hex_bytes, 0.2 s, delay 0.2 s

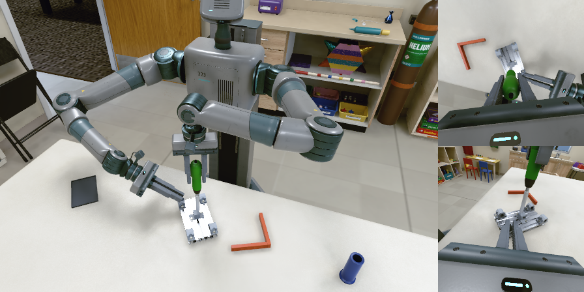R -139 826 733, 86 46 -21, -23 0 -97, 8. L -68 684 684, -1 100 0, -100 -1 -9, 36. Base. Camera 889, 0 63 78, 100 -1 0

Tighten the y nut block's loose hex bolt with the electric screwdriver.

800800800800800800ED87FD802846800800800CB0800800800
